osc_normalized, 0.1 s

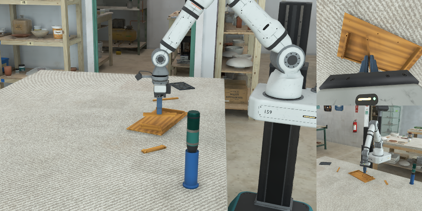R 273 -470 822, 0 0 -100, -91 -40 0, 5. Base. Camera 1741 105 1335, -89 -35 -30, -37 93 1

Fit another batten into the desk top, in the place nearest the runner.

[-0.001, -0.025, -0.001, 0.003, 0.003, -0.155, 0.89, 0.000, 0.000, 0.000]
